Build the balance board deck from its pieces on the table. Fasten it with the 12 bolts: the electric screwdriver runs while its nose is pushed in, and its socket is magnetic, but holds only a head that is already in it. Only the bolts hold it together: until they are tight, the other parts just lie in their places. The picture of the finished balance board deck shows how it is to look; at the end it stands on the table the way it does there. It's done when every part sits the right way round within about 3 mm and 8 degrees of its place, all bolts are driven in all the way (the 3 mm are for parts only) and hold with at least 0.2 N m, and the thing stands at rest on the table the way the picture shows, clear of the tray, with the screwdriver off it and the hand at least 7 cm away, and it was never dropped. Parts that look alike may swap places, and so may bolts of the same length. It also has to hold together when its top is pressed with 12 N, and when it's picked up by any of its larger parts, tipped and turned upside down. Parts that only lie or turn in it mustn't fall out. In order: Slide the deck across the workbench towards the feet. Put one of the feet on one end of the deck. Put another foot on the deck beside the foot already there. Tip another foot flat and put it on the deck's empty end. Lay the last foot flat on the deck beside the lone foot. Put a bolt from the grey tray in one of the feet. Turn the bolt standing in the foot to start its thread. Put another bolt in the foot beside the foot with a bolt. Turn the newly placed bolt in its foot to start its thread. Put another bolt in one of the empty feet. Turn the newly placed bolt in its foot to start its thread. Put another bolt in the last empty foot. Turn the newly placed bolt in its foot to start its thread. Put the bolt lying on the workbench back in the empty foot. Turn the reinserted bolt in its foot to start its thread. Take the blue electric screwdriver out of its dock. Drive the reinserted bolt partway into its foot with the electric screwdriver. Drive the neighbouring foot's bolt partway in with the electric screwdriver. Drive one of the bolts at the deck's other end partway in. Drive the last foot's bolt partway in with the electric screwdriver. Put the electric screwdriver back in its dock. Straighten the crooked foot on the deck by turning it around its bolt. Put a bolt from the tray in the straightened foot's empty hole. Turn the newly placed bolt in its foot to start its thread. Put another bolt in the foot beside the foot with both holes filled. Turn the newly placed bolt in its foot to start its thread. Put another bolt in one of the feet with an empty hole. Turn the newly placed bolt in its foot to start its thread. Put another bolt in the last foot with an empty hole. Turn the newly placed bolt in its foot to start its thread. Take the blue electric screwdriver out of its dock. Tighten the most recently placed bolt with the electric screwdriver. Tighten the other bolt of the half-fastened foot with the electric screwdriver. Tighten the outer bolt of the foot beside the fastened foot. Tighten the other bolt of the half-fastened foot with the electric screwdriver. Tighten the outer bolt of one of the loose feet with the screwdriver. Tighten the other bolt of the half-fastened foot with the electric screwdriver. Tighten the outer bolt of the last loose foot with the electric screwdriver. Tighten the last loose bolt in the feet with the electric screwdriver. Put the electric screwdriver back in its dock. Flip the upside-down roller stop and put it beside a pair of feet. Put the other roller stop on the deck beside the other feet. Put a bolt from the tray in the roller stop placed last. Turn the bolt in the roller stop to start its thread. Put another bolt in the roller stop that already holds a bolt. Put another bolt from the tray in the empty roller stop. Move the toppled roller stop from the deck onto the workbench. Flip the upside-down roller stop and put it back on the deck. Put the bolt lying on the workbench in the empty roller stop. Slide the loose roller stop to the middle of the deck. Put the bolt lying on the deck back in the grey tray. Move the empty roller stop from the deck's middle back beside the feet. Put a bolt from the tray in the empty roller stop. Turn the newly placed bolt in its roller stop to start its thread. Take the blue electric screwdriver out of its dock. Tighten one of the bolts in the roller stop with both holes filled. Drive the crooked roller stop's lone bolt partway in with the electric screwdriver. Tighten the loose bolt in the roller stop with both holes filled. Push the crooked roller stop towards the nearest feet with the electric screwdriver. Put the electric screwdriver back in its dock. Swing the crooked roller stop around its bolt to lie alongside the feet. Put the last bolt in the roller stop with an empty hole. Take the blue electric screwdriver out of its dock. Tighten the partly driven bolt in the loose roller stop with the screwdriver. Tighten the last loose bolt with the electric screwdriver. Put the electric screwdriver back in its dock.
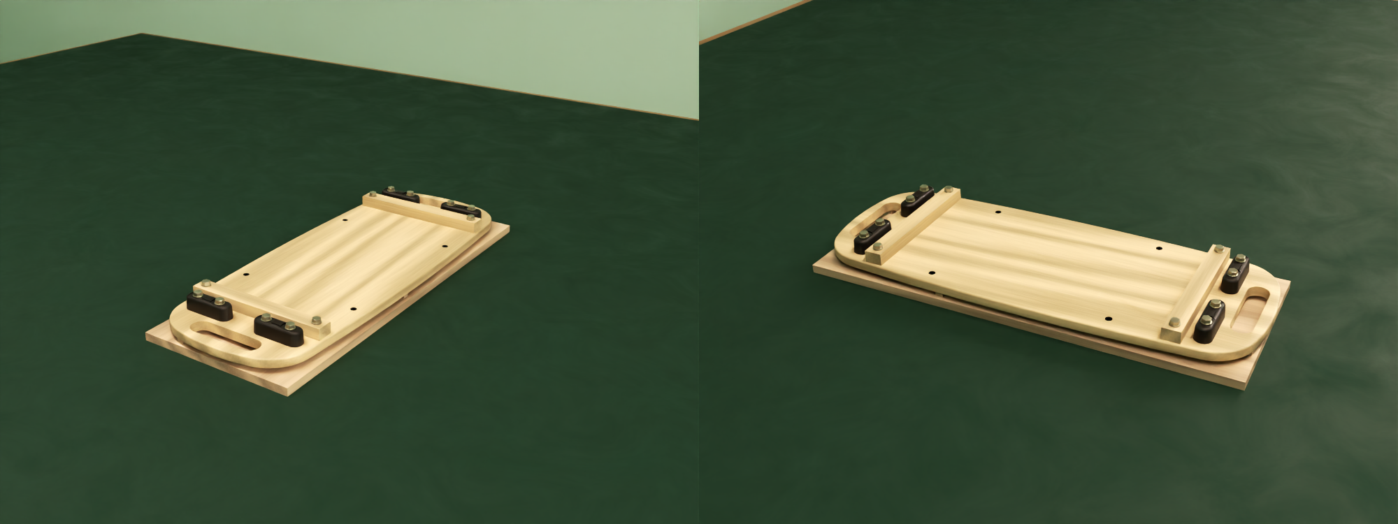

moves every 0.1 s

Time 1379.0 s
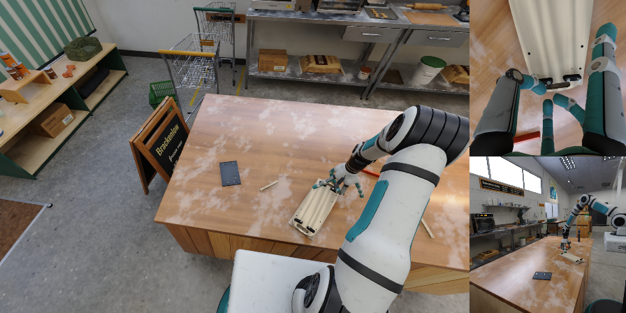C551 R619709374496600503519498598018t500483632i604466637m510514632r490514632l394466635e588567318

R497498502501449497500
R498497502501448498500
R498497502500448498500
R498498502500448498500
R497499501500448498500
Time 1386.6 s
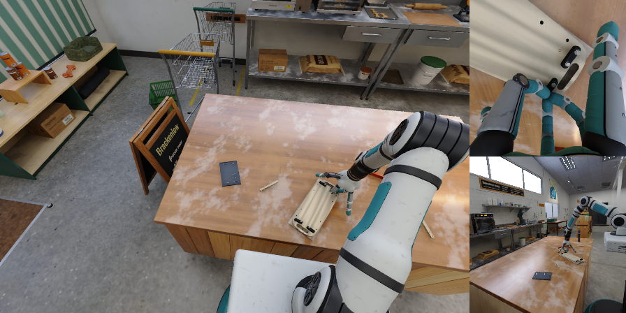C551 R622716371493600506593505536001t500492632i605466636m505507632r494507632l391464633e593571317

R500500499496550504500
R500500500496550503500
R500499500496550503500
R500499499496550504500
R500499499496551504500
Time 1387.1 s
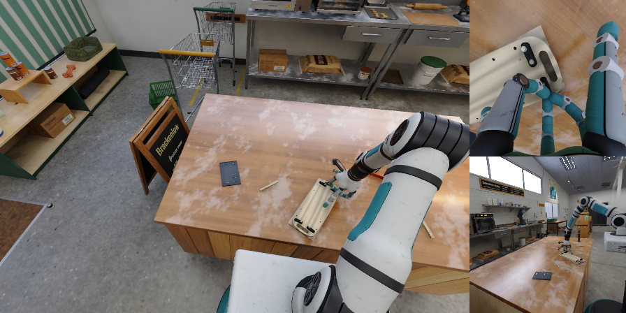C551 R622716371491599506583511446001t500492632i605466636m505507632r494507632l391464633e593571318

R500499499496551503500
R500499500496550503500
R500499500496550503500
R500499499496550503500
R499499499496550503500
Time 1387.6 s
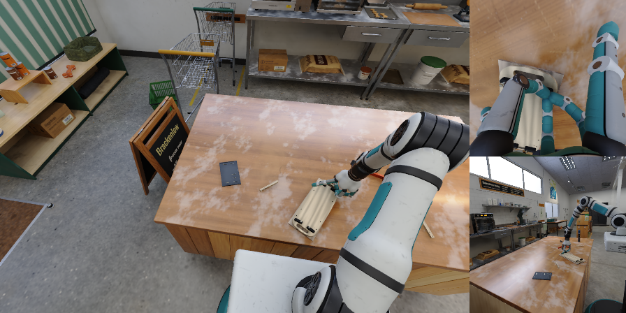C551 R622716372491599507504507400001t500492632i605466636m505507632r494507632l391464633e593571317

R500499499496548503500i503499498
R500499499498532502500t500498500m501501501r500501500l499500499
R500498499500510501500t500493500i506498494m503505501r497505500l498499498
R500497499501483499500t500490501i505498495m505508501r495508501l496499496
R500496500503461497500t500491501i505498495m505508501l496499496
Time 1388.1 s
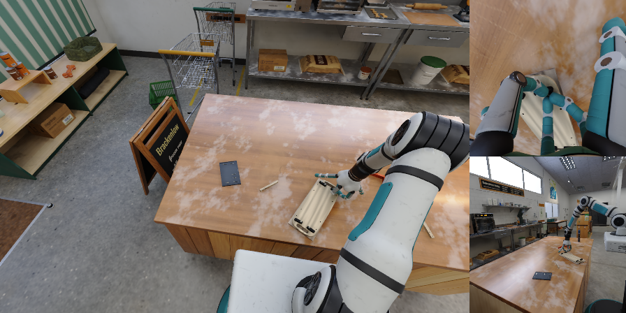C551 R622715371491599507468504405010t500486632i610464632m507510632r492511632l391464633e593571317

R500494500504451496500
R500493499504448496500t500498500r498502500l497499498
R499492499504448497500
R499491500504448497500t500502500m499499500r501499500l497499497
R499492500504448497500t500502499i499501501m499499499r501498499l499500499
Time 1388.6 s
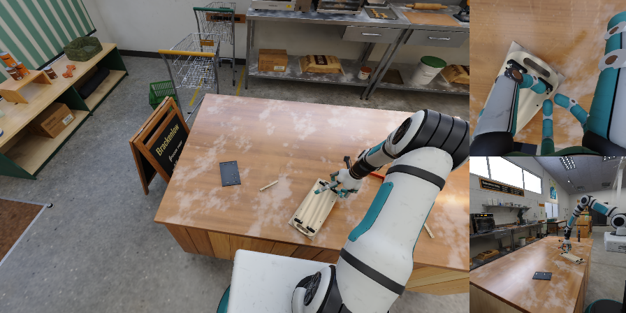C551 R622712372492599506559510420021t500481633i613463629m511515633r489515633l389464630e592569316

R499494500504448496500i497501503l502501502
R498495501504448496500t500501499i496501504m499499499l504501504
R498496501503448496500i496501504r501499500l505501504
R498497502502448496500i495502504m500499500l503501502
R498498502502448496500i498501502l501500500
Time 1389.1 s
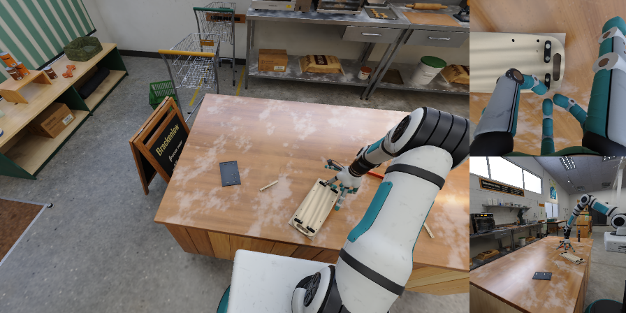C551 R621710373494600505600506505017t500483632i608465633m510514632r490513632l393465634e590567316

R498498502503448497500l501501501
R498498502503448497500t500500501i506498495m500500501l494498495
R498498502502449496500
R498498502501449496500r500501501
R498497503501448497500
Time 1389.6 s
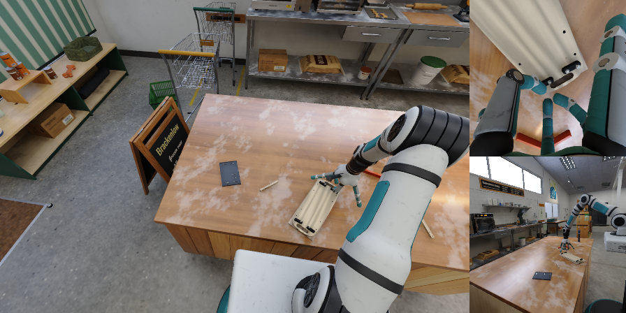C551 R620709374496600504553499585017t500483633i612464630m510514633r491513632l388464630e589567317

R497497503501448498500
R497497502501448498500
R498498502501448497500
R498497502501448497500
R497497502500448498500
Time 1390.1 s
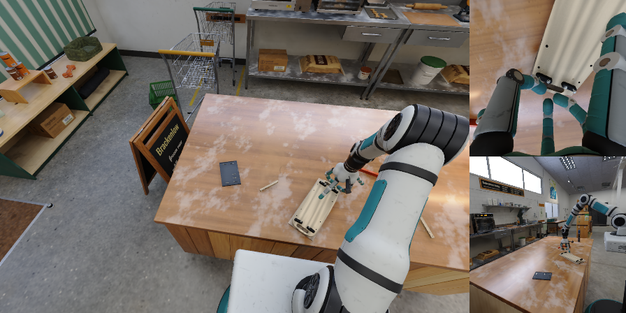C551 R619708376498600502459497591017t500483633i612464630m510514633r491513633l388463629e587567318

R498497502500448498500
R498498502500448498500
R498498501500453499500
R498498500499459499500
R499498500500470499500
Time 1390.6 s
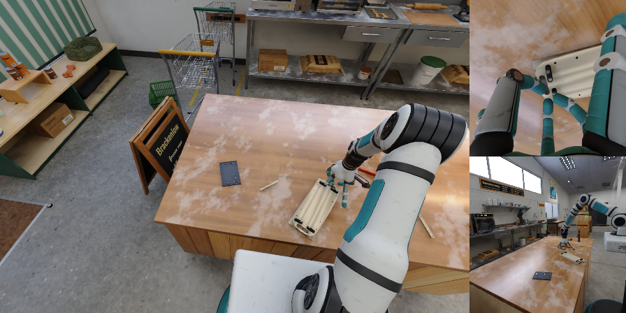C551 R618708377500600501403500524017t500483633i612464630m510514633r491513633l388463629e586567319

R499499501500482499500
R500499500500492500500
hold
hold
R500499499500500500500
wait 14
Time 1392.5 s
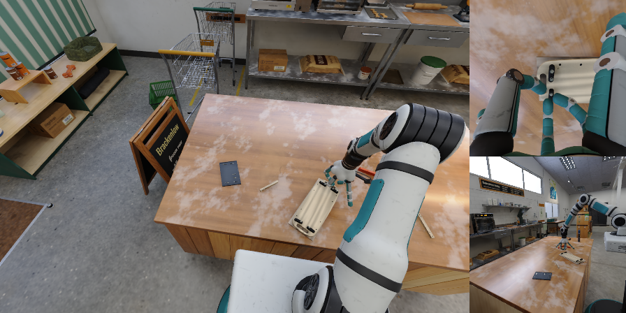C551 R618707377500600501400500507017t500483633i612464630m510514633r491513633l388463629e586567319

R500499499500499500500t500501500m499499500r500499500
R503503494502488501500
R507508488504474503500
R510510485505467504500
R509509486506468504500
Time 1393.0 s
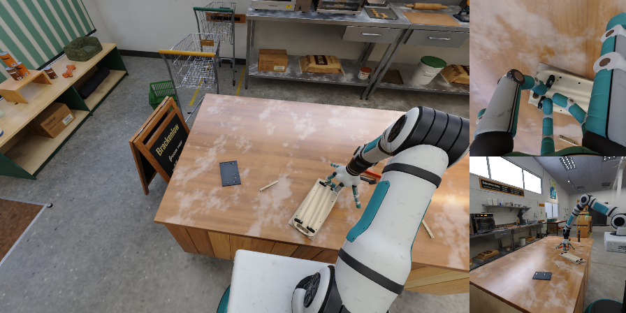C551 R621711373495600505405496469015t500484633i612464630m509513633r491513633l388463629e590568317

R506508490505478503500
R502508495502489501500
R500505498
hold
hold
R499499499
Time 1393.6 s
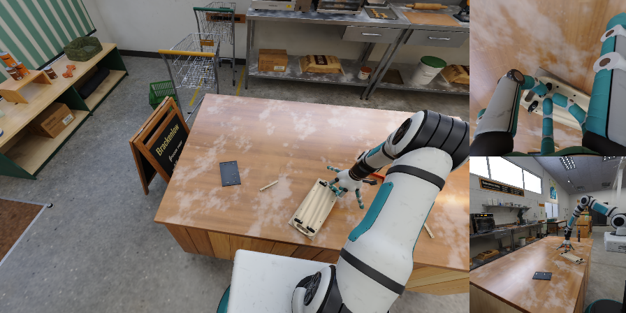C551 R622714371492599507411496455015t500484633i612464630m509513633r491513633l388463629e593569317

hold
hold
R500500500
R500501500
R500503500
R500504500
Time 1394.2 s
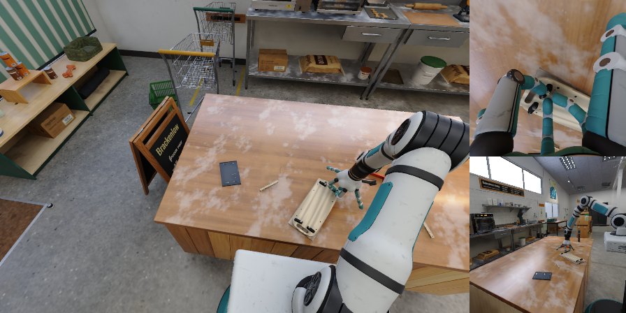C551 R622715371492599507411496455015t500484633i612464630m509513633r491513633l388463629e593570317

R500503500
hold
R500500499
Rt500501500m499499500r501499500
Rt500505500m497496500r503496500
hold
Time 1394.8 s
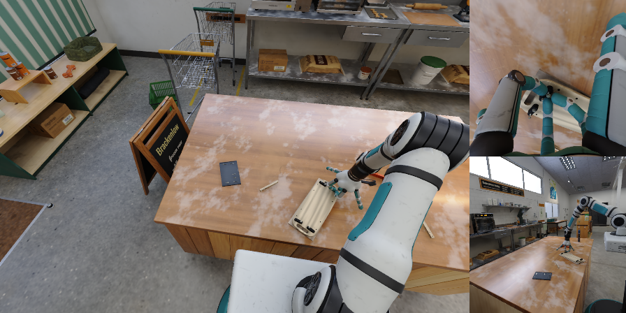C551 R622716372492599507411496455011t500487633i612464630m508511633r492511633l388463629e593571317

Rt500505500m497495500r503495500
Rt500505500m497495500r503495500
Rt500505500m496495500r504495500
Rt500501499m499499498r502499498
Ri499500501m498499497l503501502
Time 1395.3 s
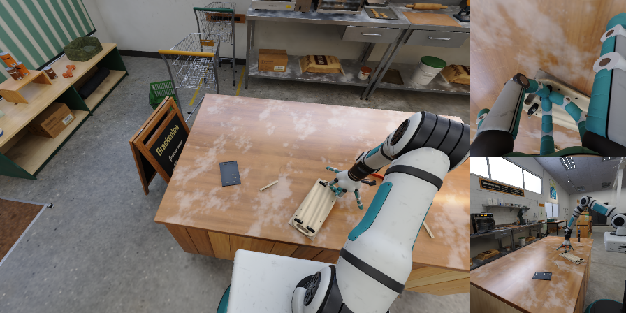C551 R622716372492599507411496455003t500491633i612464630m506508634r494507634l388463629e593571317

Ri498501502l504501504
Ri497501502l505502504
Rl504501503
Ri499500501
Ri497501503l501501501
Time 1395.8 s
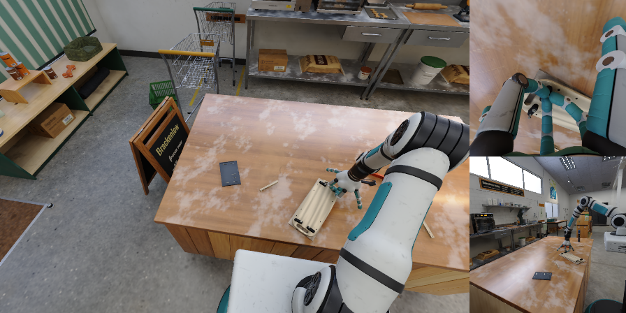C551 R622716372492599507411496455003t500491632i610464632m506508633r493507633l394465634e593571317

hold
Ri499500501l501500501
Rl501500501
hold
hold
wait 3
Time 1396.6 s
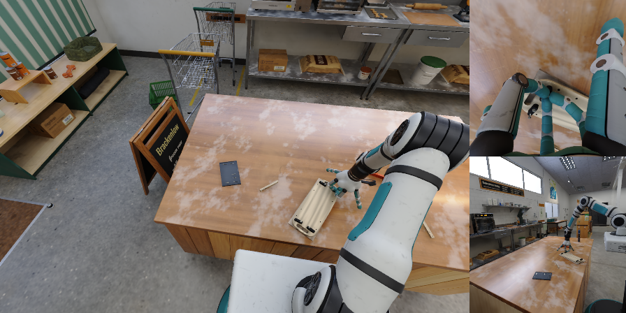C551 R622716372492599507411496455003t500491632i608465633m506508633r493507633l394466635e593571317

hold
hold
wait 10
Rt500499500i501500499m500501500r501501500l499500499
R499498499500502500500t500494500i503499497m503505500r498505500l495499496
R499497499499517501500t500491501i504499496m505507500r496508500l493498494
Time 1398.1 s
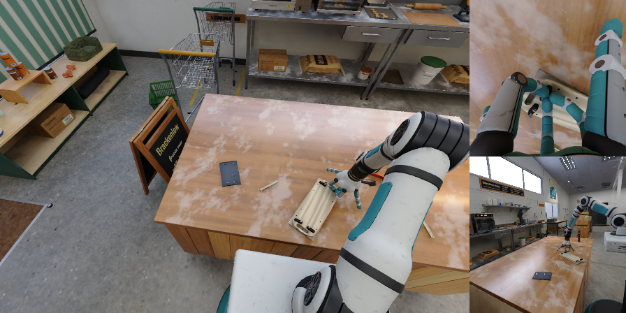C551 R622716371492599507409496459008t500488632i608465634m507510632r493509632l392465633e593571317

R500496500498534502500t500492501i504499496m504507500r495508500
R500495500497545503500
R500494499496548503500t500498500i502499498
R500493499496549503500i505498496m501501500
R500492499496549504500t500502500m500499500r501499500
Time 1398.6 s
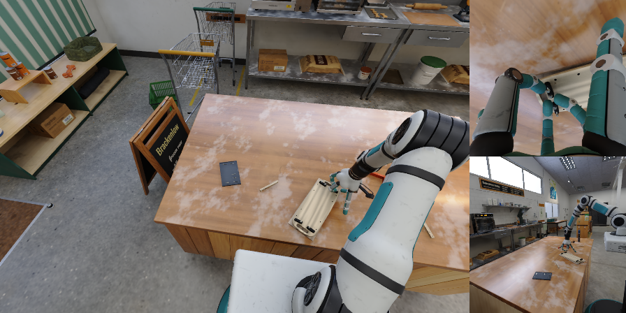C551 R622713372493599507410490542022t500481633i610464632m511515633r489516632l388464630e592569317

R500492499496549504500t500502499i504499496m499498499r501499499
R500493498496549503500t500506496i499500501m497495497r503495497l503501503
R500494498495549502500t500510493i494502505m494492494r506492494l506502505
R501495497495549502500t500511492i494502505m494492493r506492493
R501496497496549501500t500496503i502499498m501502502r499502502l498499498
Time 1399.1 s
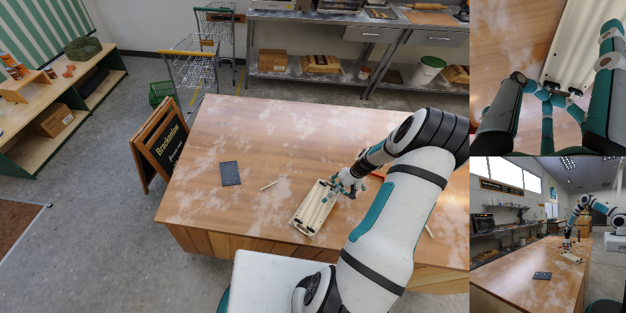C551 R622710371494600506479493598003t500493626i607465634m507507627r493508628l393466634e591567316

R501497497496549501500
R501497497496549501500m503506505
R502497496496549500500r499502502
R501497496496549500500i501500499
R501497496497549500500l499500499
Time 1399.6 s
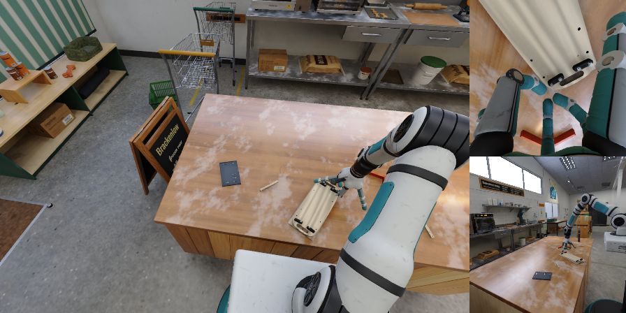C551 R623709369497600503565500576017t500483632i612463630m510513632r491513632l388464630e591566315

R501497496497550499500
R501497496497549499500
R501497497498545499500
R502497497499539499500
R501498497499528499500
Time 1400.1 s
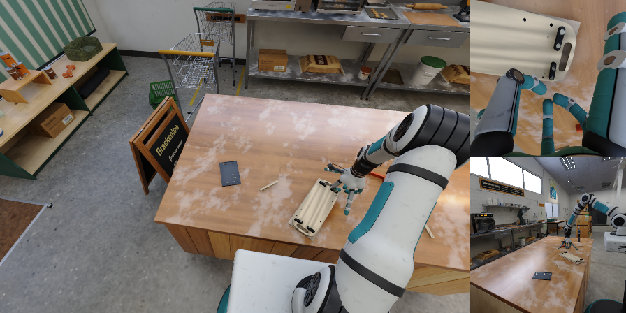C551 R624708368499600500600501510017t500483632i613463629m510513632r491513632l387464629e590565315

R500498498500517499500
R500499499500508500500
R500499499500503500500
hold
hold
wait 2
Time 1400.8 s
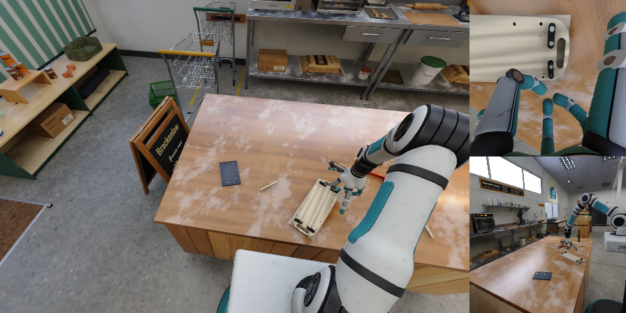C551 R624708367500600500600500493017t500483632i613463629m510513632r491513632l387464629e590565315

hold
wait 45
R500499499500494500500
R499500500501475500500t500501500
R499501501501457501500
R499501501501450501500
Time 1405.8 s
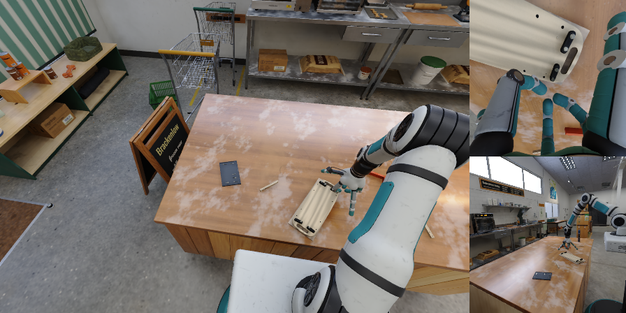C551 R624708368499600500593501536016t500484632i613463629m510513632r491513632l387464629e590565315

R499501501502450501500
R499501501502450501500
R499501501502449500500
R499501501502449500500
R498501501502450500500
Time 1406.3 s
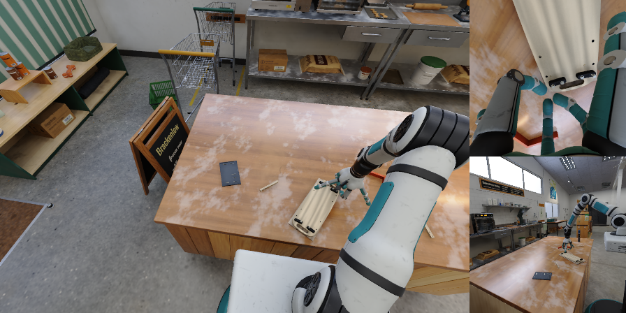C551 R623709369497600502525499597016t500484632i613463629m510513632r491513632l387464629e590566315

R498501501503450500500
R499501501503449499500
R499500501503450499500
R498500501504450499500
R499501501504450499500
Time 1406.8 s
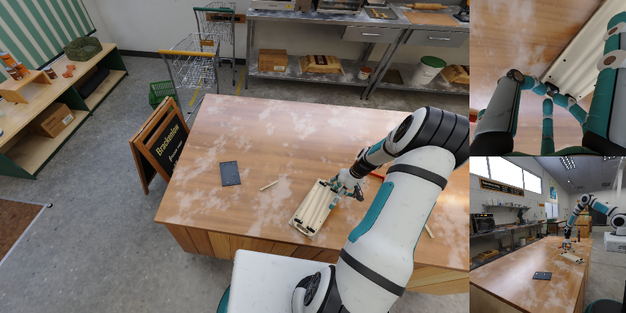C551 R622710370496600504444494583016t500484632i613463629m510513632r491513632l387464629e591566315

R499501501504449499500
R499501502504449499500
R499501501504450498500
R499501501504450498500
R499502501504450498500
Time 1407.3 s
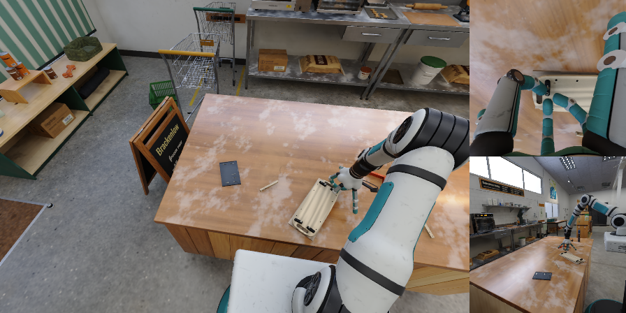C551 R622711371493600506400493493016t500484632i613463629m510513632r491513632l387464629e592568316

R499503501504456498500
R499505500503471499500
R499505499502484500500
R500503499
hold
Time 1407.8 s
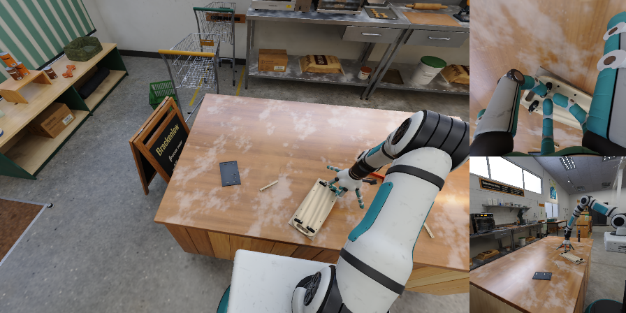C551 R622714371492599507411496455016t500484632i613463629m510513632r491513632l387464629e592569317

hold
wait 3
R500501499
R500502499
R500503499
R500503499
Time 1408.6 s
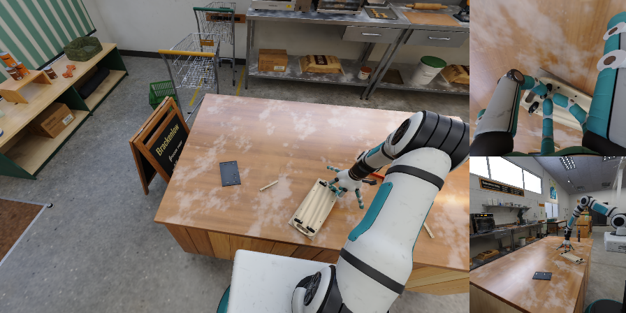C551 R622715371492599507411496455016t500484632i613463629m510513632r491513632l387464629e593570317

hold
hold
Rt500502500m499498500r501499500
Rt500504500m497496500r503496500
Rt500504500
Rt500504500m497496500r503496500
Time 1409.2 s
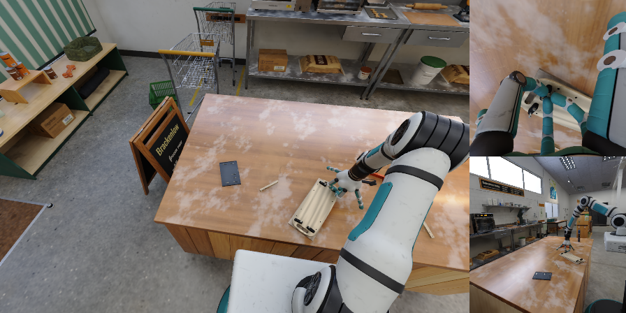C551 R622715371492599507411496455009t500488632i613463629m508510633r493510632l387464629e593571317

Rt500505500m497496500r503496500
Rm497496500r503496500
Rt500505500m496496500r503496500
Rt500500499m499499499r501499499
R499500499500500499500t500501499i498501502m499499498l503501502
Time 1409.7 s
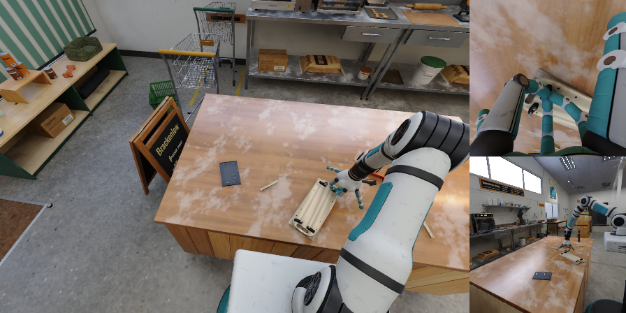C551 R622715372492599507411496455001t500492633i613463629m506507634r494507634l387464629e593570317

Ri496502504l505501504
Ri495502505
Ri495501504
Ri498501502l502501502
Rl502501502
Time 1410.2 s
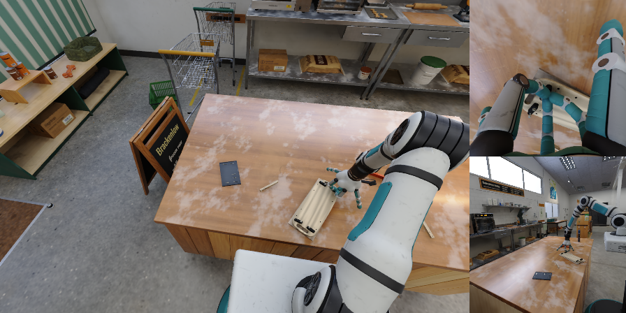C551 R622715371493599507411496456001t500492632i608465634m506507633r495507632l393465634e593570317

Ri499500500l502501502
Ri501500499
R500499499500501500500
R500500499499518501500i499500501l501500501
R501500499497539503500
R501500499496550504500
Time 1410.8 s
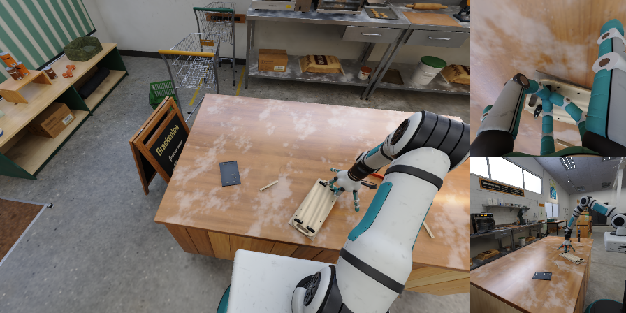C551 R622715371492599507402494482001t500492632i607465635m506507633r495507632l394465635e593571317

R500500499496553504500i499500500
R499500499496553503500i501500499
R499500499496553503500i500500499
R500500499496553504500
R500499499496553504500i499500501
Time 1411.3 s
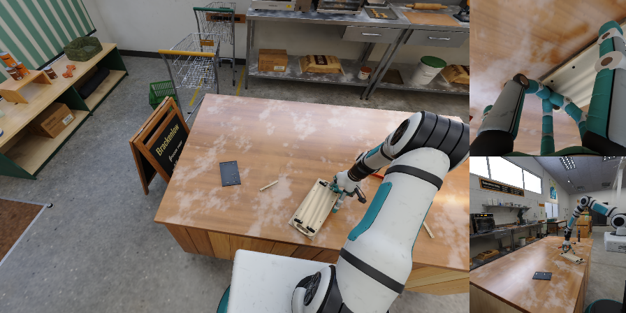C551 R622716371492599507432490573001t500493632i605466635m506507632r495507632l395466635e593571317

R500499499496553504500
R499499500495553504500r501499500
R500499500495553504500
R500499500496553503500
R500499499496553503500
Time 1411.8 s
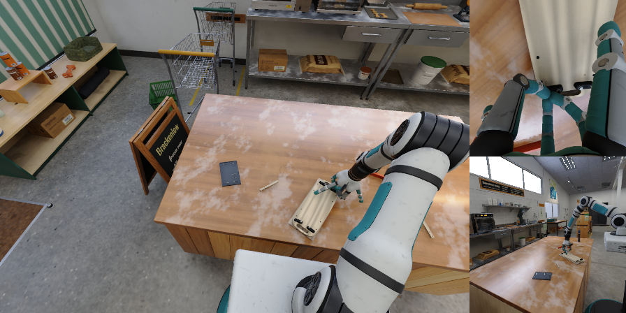C551 R622716371492599506525496597000t500493632i605465636m506507632r495506632l395466635e593571317

R499499499496553504500
R500499499496553504500
R500499500496553503500
R500499500496553503500
R499499500496553504500
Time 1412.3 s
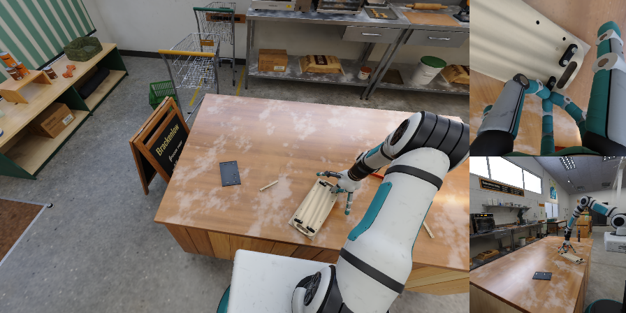C551 R622716372492599507595505531000t500492632i605465636m506507632r495506632l395466635e593571317

R500499500496553504500
R500499499496553504500
R500499499496553504500
R500499499496553503500
R500500499495553503500
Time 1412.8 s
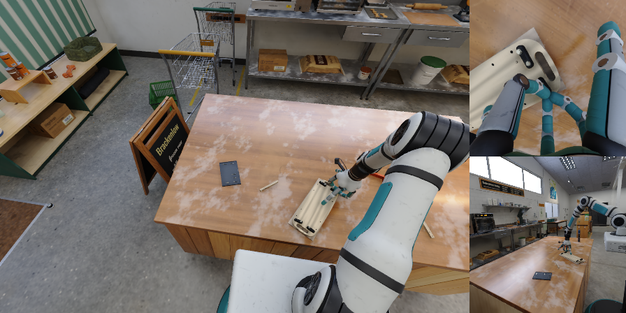C551 R622715372492599507577511437000t500493632i605465636m506507632r495506632l395466635e593571317

R500500499495553504500
R500499500496553504500
R500499499496554503500
R500500499496554503500
R500500500496551503500
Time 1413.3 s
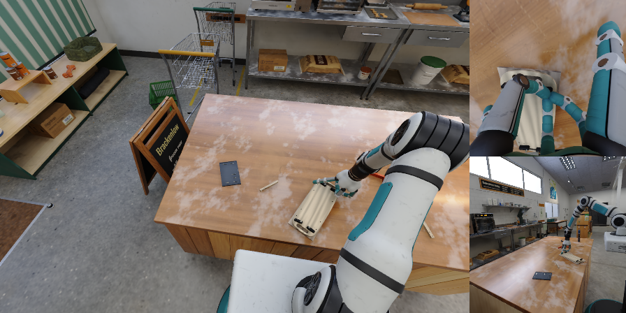C551 R622716372492599507488506401000t500493632i605465636m506507633r495506632l395466635e593571317

R500499500497535502500t500498500i502500499m500501499r499501500l499500499
R500498500499513501500t500493501i505499496m502504500r496505500l496499496
R500497500501486499500t500490501i507498494m505507500r494508500l493498494
R500497499503463497500t500491501m505507501r494508501
R499494499504451497500m504505500
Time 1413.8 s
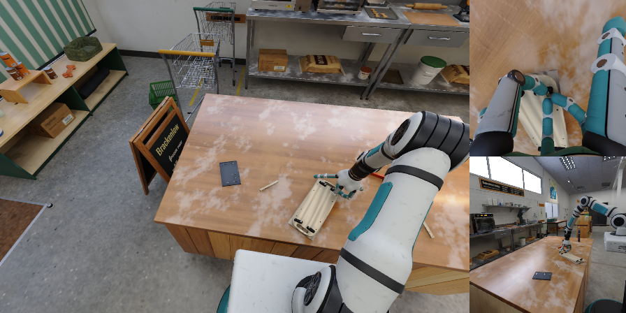C551 R622715372492599507483506402016t500484633i611464631m510513632r490513632l389464631e593570317

R499491499504448497500t500500499m500501500r500501501
R500489499504448496500t500501500r501499500
R500489498504448496500
R501490495502448496500
R503492492500449494500
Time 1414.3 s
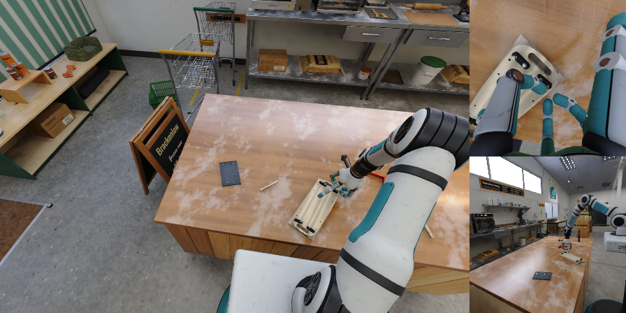C551 R622710371493600506572509431018t500483633i612464630m510514632r490514633l388463629e592567315

R504493492499453494500
R503494493498459495500
R502495494498469496500
R501497496498481498500
R500498497499491499500
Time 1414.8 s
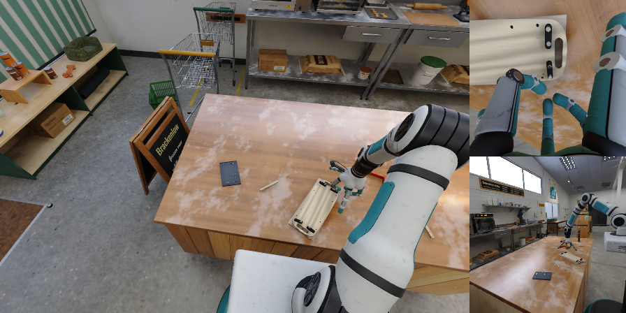C551 R624708368499600501599501488018t500483633i612464630m510514632r490514633l388463629e590565315

hold
hold
R500499499500500500500
hold
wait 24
R495499501
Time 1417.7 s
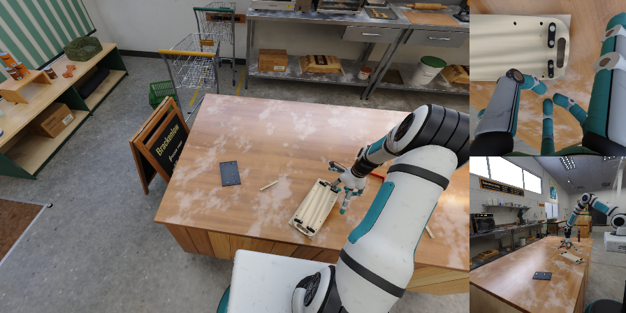C551 R624707367500600500600500493018t500483633i612464630m510514632r490514633l388463629e590564315

R476500507
R457500513500499500500
R448500516500498500500
R448499516500498500500
R449498516
